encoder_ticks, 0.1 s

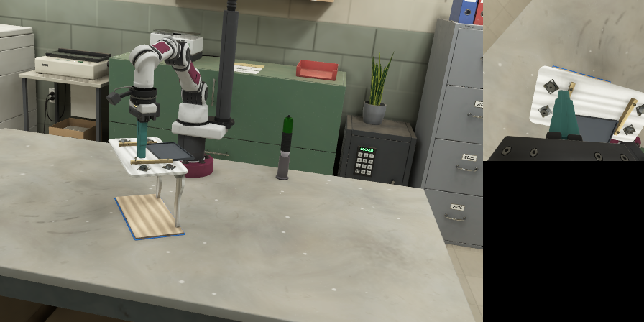R joints -1 52 42 -34 107 -168, 530 9 226, -2 -1 -100, -71 -70 2, 0. Camera 1778 473 669, -94 -15 -32, -19 98 9
2036,2634,2520,1661,3261,142,0

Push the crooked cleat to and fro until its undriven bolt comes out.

2041,2660,2475,1654,3278,118,0
